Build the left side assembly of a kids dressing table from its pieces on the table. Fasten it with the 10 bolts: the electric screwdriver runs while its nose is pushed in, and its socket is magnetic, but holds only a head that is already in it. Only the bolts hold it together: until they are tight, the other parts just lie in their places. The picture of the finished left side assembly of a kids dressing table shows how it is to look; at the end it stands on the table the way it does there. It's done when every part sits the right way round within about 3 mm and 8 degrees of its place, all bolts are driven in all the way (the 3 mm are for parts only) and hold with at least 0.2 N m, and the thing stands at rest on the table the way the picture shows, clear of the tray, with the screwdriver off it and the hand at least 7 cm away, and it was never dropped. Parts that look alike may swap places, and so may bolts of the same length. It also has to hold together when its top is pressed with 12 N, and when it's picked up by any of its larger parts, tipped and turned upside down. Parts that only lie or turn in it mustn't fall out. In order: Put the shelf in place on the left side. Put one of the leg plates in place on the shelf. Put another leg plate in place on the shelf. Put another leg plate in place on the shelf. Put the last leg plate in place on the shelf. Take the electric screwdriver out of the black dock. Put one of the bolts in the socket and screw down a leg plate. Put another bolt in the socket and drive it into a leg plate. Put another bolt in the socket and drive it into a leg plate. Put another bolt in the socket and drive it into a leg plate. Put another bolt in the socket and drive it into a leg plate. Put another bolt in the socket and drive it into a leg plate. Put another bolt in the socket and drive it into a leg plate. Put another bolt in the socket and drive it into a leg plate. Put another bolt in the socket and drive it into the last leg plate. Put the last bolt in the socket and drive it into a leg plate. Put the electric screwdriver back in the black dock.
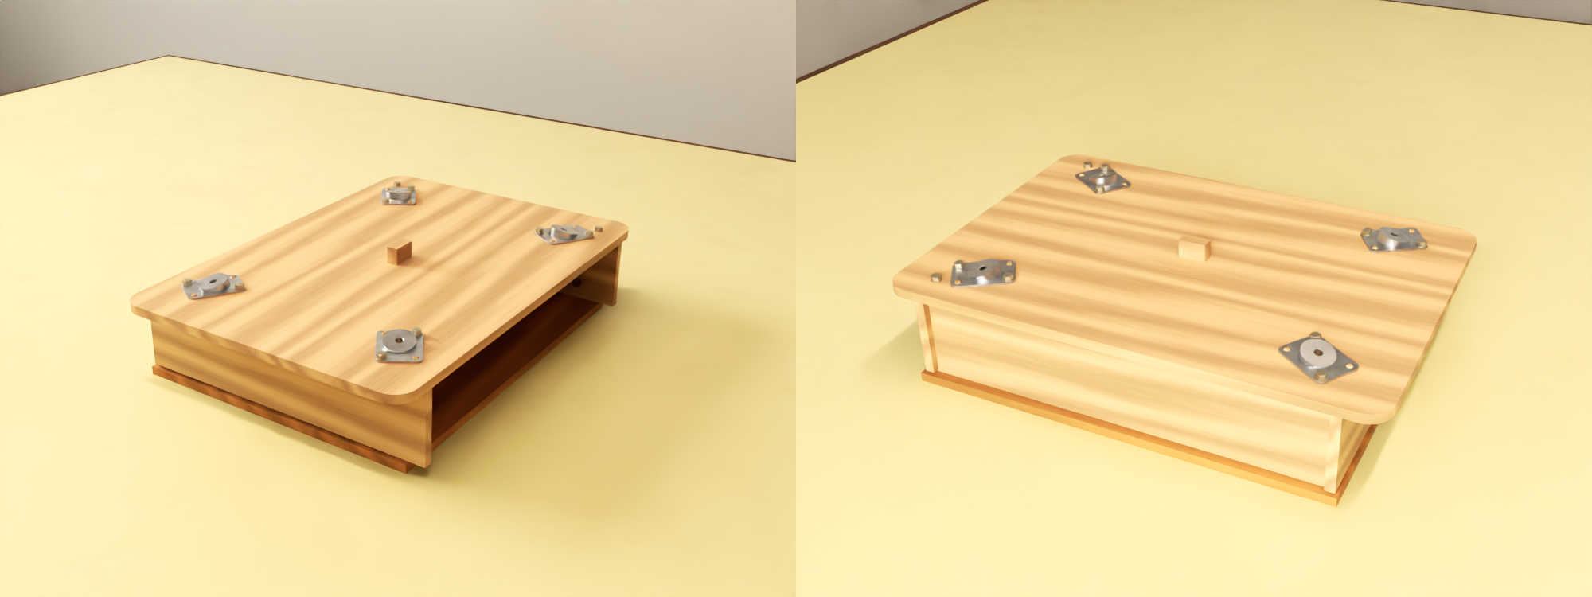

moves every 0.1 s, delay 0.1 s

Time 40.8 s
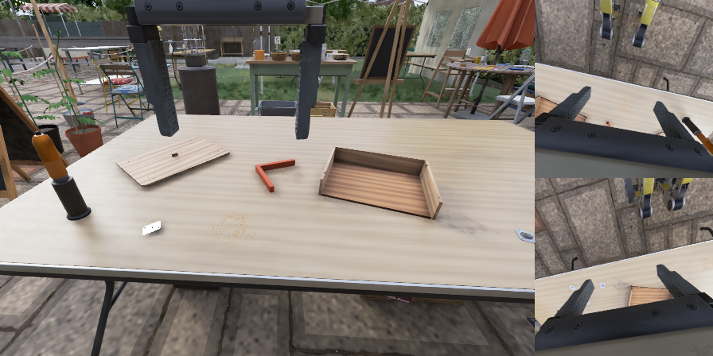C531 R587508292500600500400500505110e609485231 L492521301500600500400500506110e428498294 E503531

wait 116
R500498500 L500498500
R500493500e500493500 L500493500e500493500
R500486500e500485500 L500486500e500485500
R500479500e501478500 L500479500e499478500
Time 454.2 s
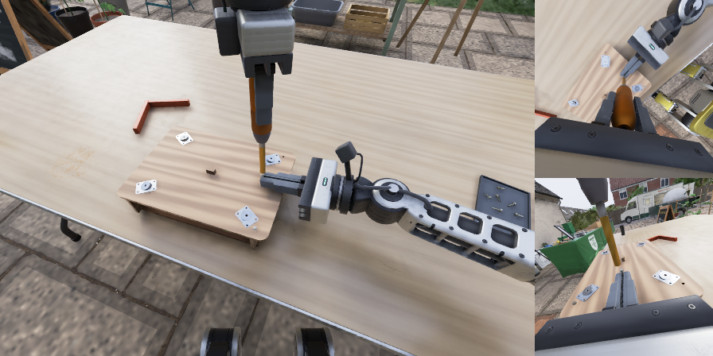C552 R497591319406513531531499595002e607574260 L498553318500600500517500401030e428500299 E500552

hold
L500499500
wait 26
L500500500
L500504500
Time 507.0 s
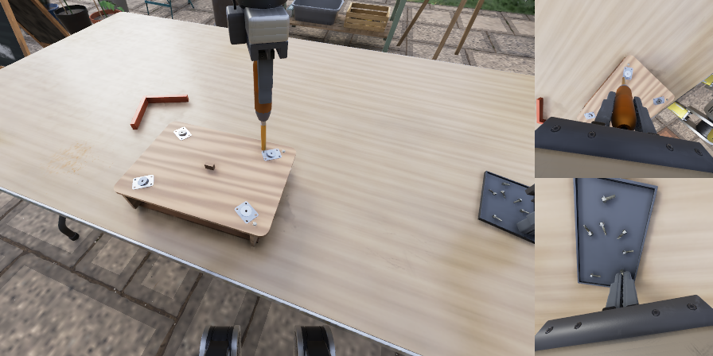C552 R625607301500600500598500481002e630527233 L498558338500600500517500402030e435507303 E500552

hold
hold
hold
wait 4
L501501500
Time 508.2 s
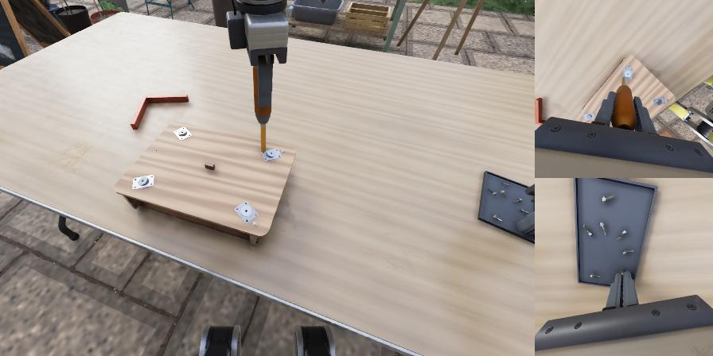C552 R625608301500600500598500481002e630527234 L498560338500600501517501402030e434507303 E500552

hold
hold
hold
hold
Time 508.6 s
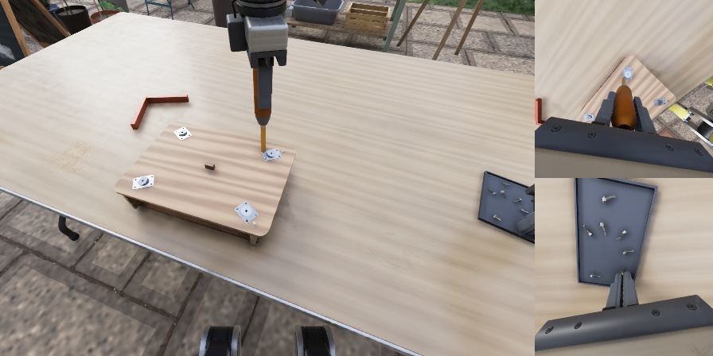C552 R625608301500600500598500481002e630527234 L498560338500600501517501402030e434508303 E500552

L501506500
L501507500
L500507500
L500508500
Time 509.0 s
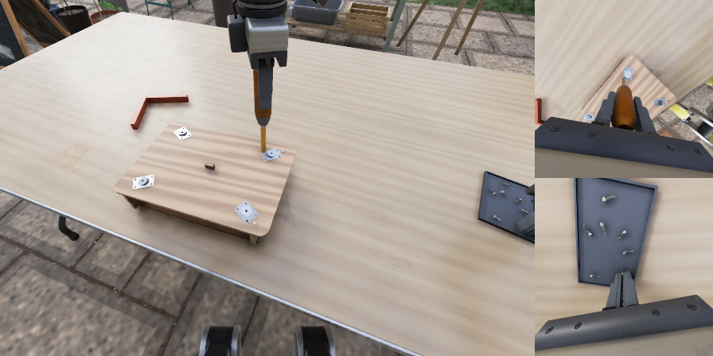C552 R625608301500600500598500481002e630527234 L498561338500600501517501402030e434508303 E500552

hold
R500495500
R499485500
R492475502501497502500
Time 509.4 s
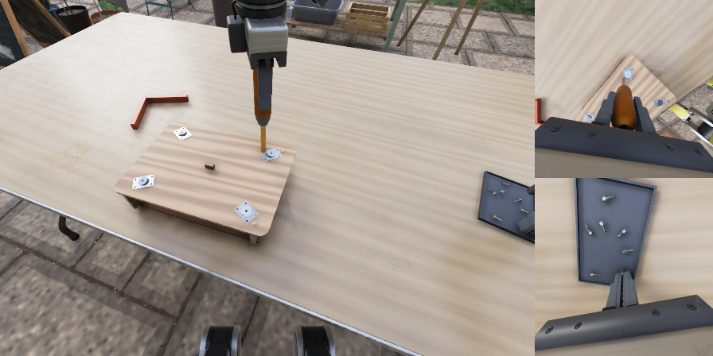C552 R625605301500600500598500481002e630526233 L498561338500600501517501402030e434508303 E500552

R478472505503492506500 L500508500
R465472506505489509500
R458472507506487511500
R456472507506485512500 L500509500
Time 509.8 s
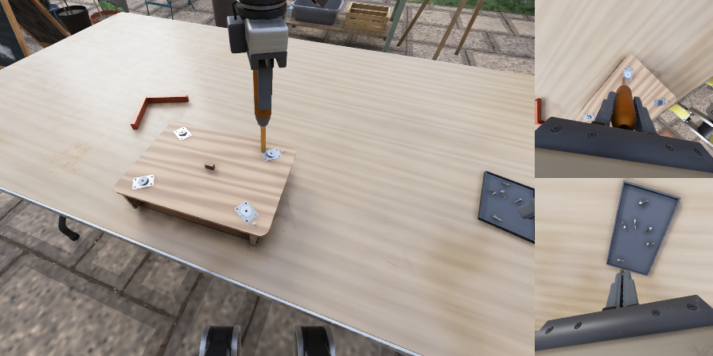C552 R614594303490599506599510494002e630524230 L498561338500600501517501402030e434508303 E500552

R454473507506485512500
R452477508507485513500
R450482508509485513500
R449488508511484513500
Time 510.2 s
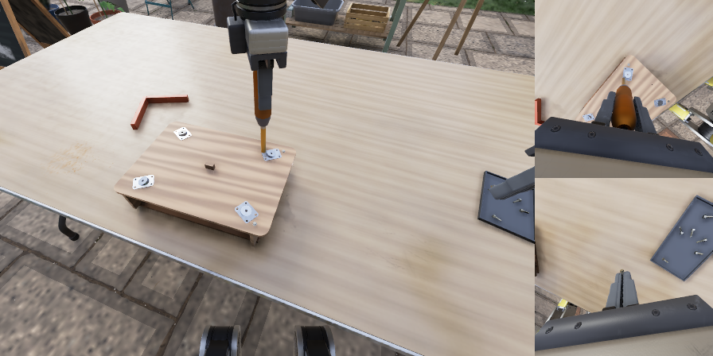C552 R593583306470595511594528519002e630524230 L498561338500600501517501402030e434508303 E500552

R447493509512484513500
R446497509512485513500
R447498508513485513500
R447498508514486512500
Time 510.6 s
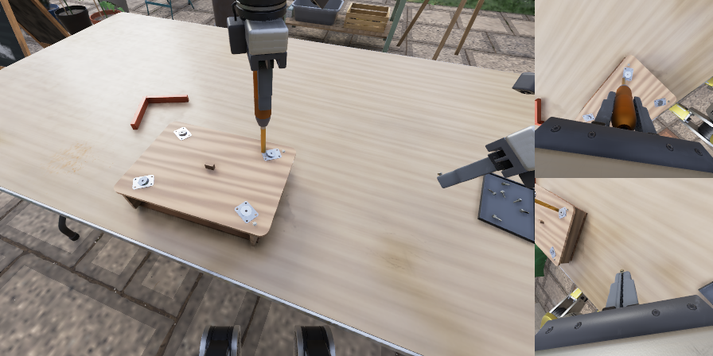C552 R569579309449584518580538546002e630527234 L498561338500600501517501402030e434508303 E500552

R447497508515487512500
R448497509516487512500 L500508500
R449498509517488511500
R449500508518489511500e494517523
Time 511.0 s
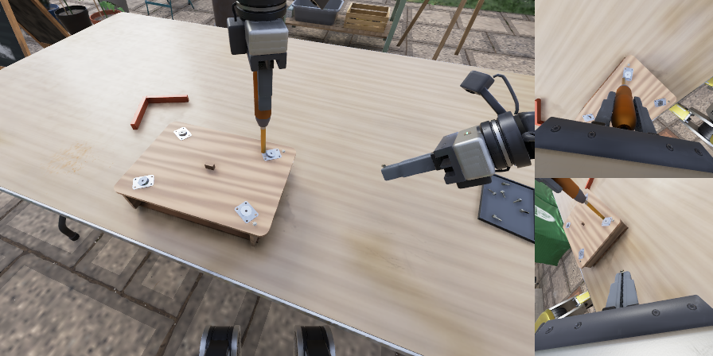C552 R546578313431569523561537570002e629533242 L498561338500600501517501402030e434508303 E500552

R449502507518489511500 L500508500e499507502
R449504507519490510500
R449508507519492510500 L500509501
R450509508519493510500e482530527
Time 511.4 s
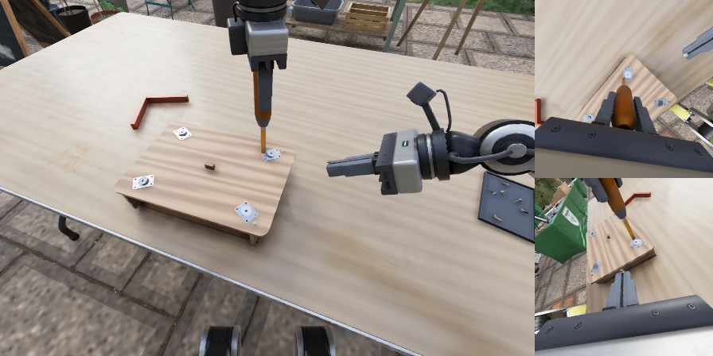C552 R523579315418549528543523587002e625543253 L498562338500600501517501402030e434509303 E500552

R452511507519493509500 L500508500
R458512507517495508500
R468512505512496506500
R478511504508497504500
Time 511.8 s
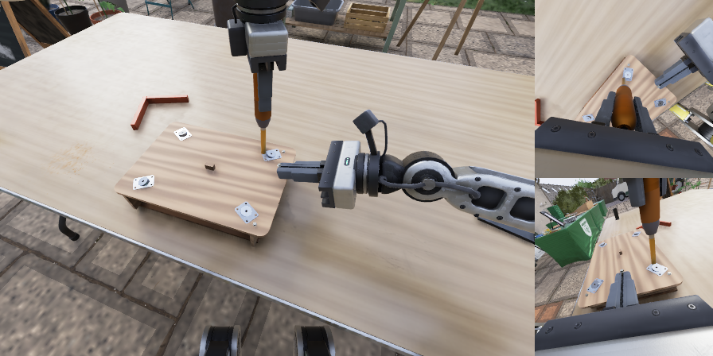C552 R503583318409530530533504594002e616557264 L498562338500600501517501402030e434509303 E500552

R487513504
R493514503
R495514502500500500500
R496511502
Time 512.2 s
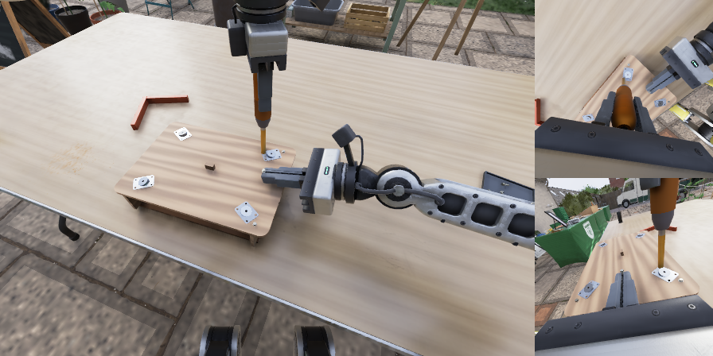C552 R498589319408526530531500595002e610565267 L498562338500600501517501402030e434509304 E500552

L500508500
R500502501
hold
hold
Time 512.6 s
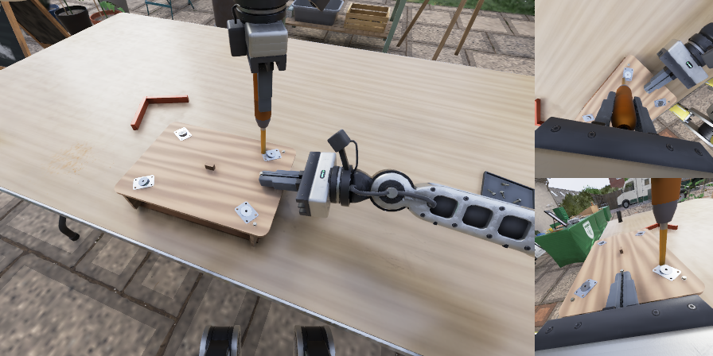C552 R497591319408526530531500595002e609567267 L498562338500600501517501402030e434509304 E500552

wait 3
L501506500
L501503500
L501499500
L500497500
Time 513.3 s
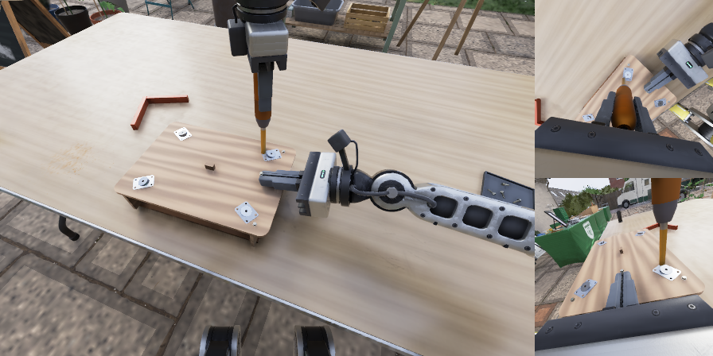C552 R497590319408525530531500595002e609567267 L498562338500600501517501402030e434509303 E500552

L500497500
R501501501 L500493500
R501496501501500501500 L500483500
R501490500501500503500 L500475498
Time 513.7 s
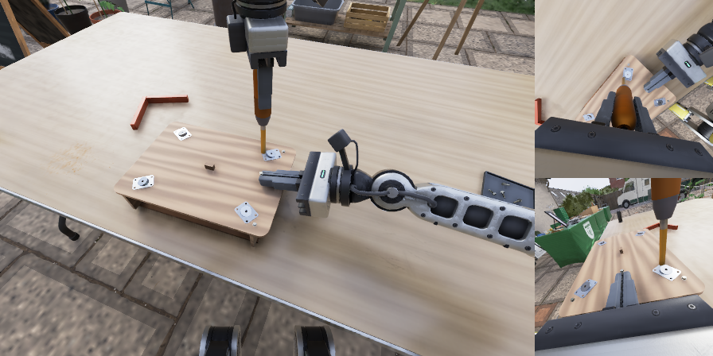C552 R497590319408525530531500595002e609567266 L498559337500600501517501402030e434507303 E500552

R500491499502500507500 L500477488
R500496499504500511500 L500481476
R500499499503500509500 L500488466
L500494462
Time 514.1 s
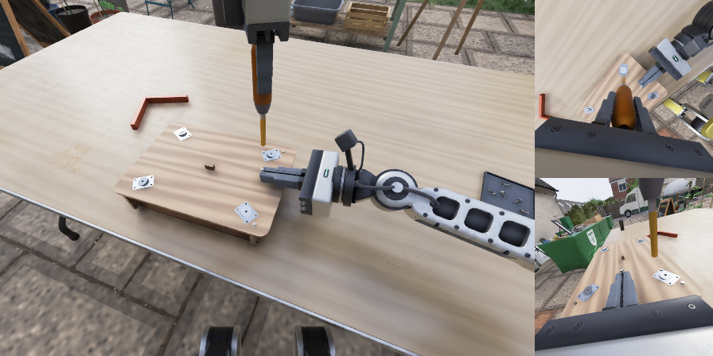C552 R497588319406515530531500595002e607574260 L498551332500600501517501402030e433503301 E500552

R500500501 L500500469
L500502481
L500502491
hold
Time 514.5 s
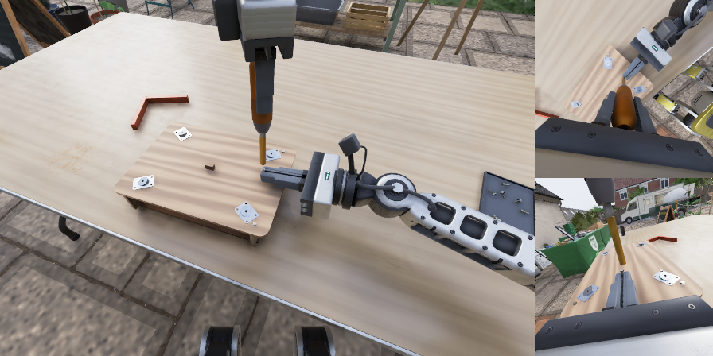C552 R497587319406512530531500595002e606577258 L498550319500600501517501401030e428502300 E500552

hold
hold
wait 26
L500500500
L500503500
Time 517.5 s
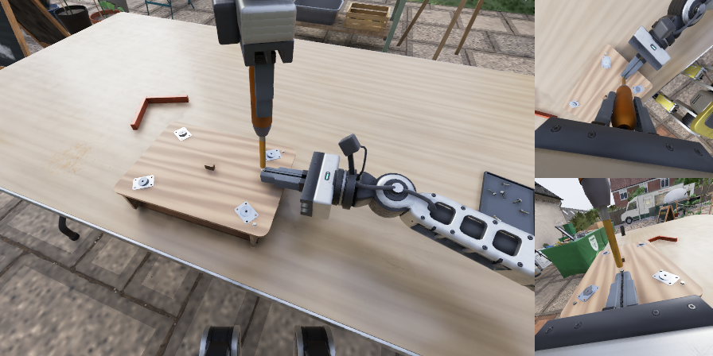C552 R497587319406512530531500595002e606577258 L498550319500600501517501402030e428502300 E500552

L500506500
L500505501
L501503501
L501502501
